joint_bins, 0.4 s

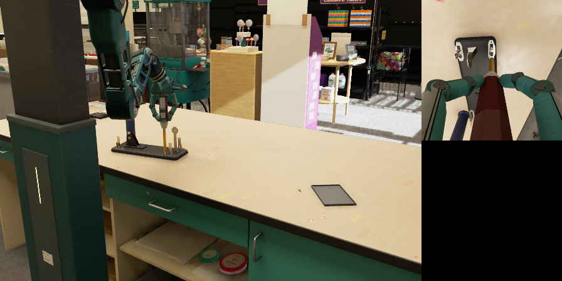R joints -28 9 116 -28 -95 -143, 433 127 164, 0 0 -100, -94 33 0, 25, tips 0 -22 152, 18 11 152, -17 10 152. Torso joints 728. Base. Camera -717 -969 543, 76 58 -28, 60 -80 -1

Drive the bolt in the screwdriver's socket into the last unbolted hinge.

128 128 128 128 128 128 18 128 128 128 128 128 128 129 128 128 128 128 128 128
